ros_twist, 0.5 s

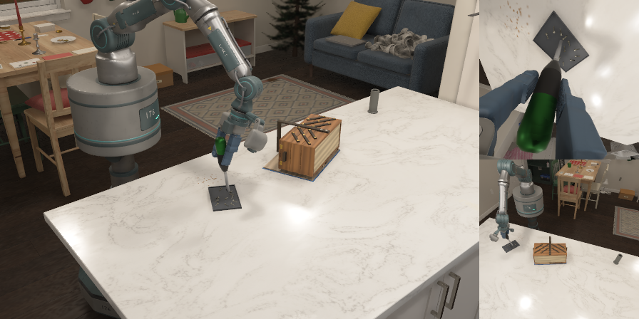R 578 -253 919, -24 -24 -94, 85 -52 -8, 36. Base. Camera 1124 -1556 1674, -31 83 -47, 94 35 -1

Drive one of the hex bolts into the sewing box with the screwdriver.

twist: {linear: {x: -0.102, y: -0.119, z: -0.068}, angular: {x: 0.91, y: -0.45, z: -0.36}}
gripper: {position: 0.000}
cmd_vel: {linear: {x: 0.000, y: 0.000}, angular: {z: 0.000}}
